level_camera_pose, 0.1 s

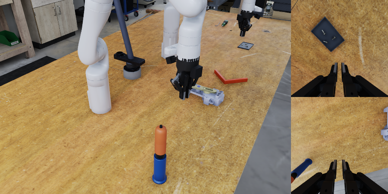R 135 491 759, 0 100 0, 79 0 61, 14. L 626 572 1594, 0 100 -1, 21 -1 -98, 9. Camera 692, -1 56 83, 100 1 0
R534623440500600500579500561014 L657643649500600499521499402009

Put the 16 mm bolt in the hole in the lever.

L660643654500600500536500407010
